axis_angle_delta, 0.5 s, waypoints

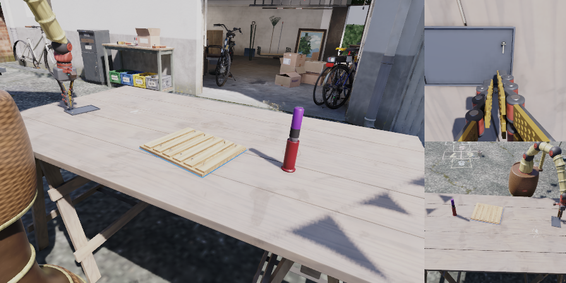R 613 331 48, 3 13 -99, -99 17 0, 6. Base. Camera -214 -897 437, 82 40 -41, 45 -89 4

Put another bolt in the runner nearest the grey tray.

position: 1.0 -9.1 4.3; rotation: -0.85 0.31 -0.43 5.2; gripper: 0.2
base: 0.0 0.0 0.0
